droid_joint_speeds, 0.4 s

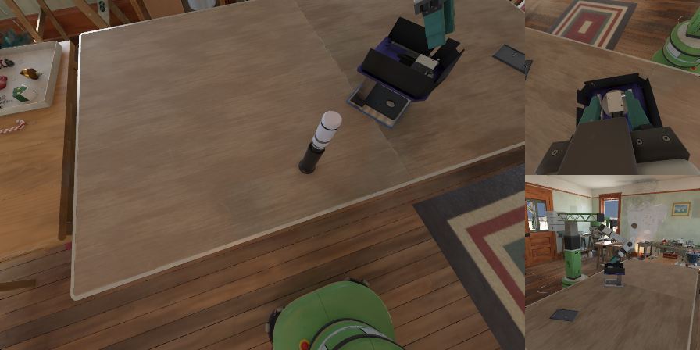R joints 47 105 -126 68 105 -107 160, 787 -369 219, -62 -36 -70, -50 86 0, 46. Torso joints 371. Base. Head -20 68. Camera 495 176 506, 34 -13 -93, -34 -94 0

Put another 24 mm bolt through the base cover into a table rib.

[0.00, 0.00, 0.00, 0.00, 0.00, 0.00, 0.00, 0.51, 0.000, 0.000, -0.010, 0.000, 0.00, 0.00]
